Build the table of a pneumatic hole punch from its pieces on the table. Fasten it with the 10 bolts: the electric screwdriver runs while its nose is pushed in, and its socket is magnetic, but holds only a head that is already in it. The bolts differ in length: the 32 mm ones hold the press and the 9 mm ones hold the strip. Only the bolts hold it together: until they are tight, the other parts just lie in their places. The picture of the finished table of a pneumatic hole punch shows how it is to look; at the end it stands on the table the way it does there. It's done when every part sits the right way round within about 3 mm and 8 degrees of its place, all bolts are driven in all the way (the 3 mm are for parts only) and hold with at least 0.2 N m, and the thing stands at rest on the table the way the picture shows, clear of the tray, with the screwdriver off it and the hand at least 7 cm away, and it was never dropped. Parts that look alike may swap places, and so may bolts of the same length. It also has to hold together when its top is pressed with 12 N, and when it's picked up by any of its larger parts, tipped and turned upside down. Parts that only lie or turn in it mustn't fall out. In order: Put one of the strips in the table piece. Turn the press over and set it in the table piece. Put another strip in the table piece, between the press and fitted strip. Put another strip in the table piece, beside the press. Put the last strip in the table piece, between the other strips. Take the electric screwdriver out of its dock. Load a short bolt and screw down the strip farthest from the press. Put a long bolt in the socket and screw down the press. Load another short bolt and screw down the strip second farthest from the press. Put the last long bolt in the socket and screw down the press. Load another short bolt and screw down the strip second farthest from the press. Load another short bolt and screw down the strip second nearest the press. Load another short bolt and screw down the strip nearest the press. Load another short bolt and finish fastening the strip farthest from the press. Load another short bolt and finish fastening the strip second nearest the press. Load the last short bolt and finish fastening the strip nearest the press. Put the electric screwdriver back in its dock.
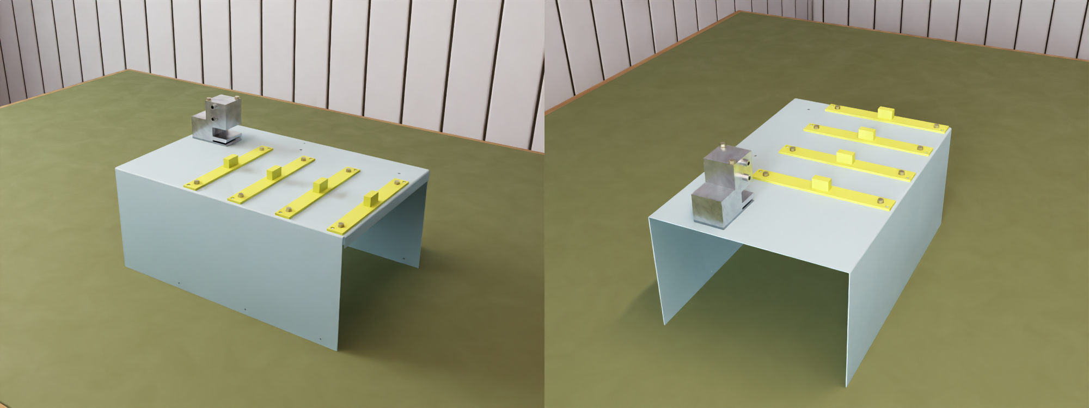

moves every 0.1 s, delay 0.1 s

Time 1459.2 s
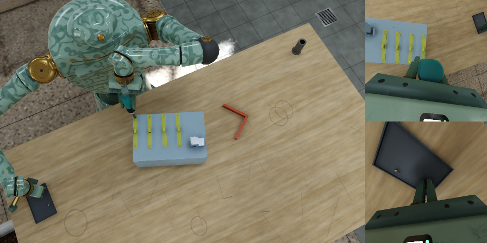C572 R340841283500600500402500521006e303773343 L446769356497589454400501508033e519728393

R498500492
R499500496
R500500499500500500505
hold
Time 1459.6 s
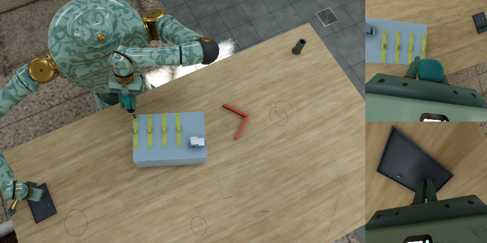C572 R340841280500600500402500521006e305774341 L446769356497589454400501508033e519728393

R500500501
R500500501
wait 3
R500498501
R500496502
R500493501500501500500
